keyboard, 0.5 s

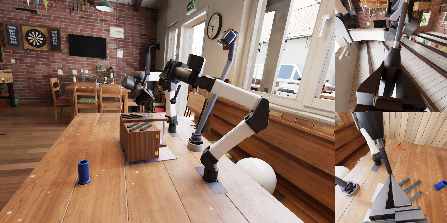R -70 161 912, 51 42 -75, -76 -19 -62, 1. L -19 46 897, -60 -17 79, -75 -24 -62, 34. Camera 483, 2 24 97, 100 -7 0

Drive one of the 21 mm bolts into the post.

R> k1 q1 j1 x1 L> x10
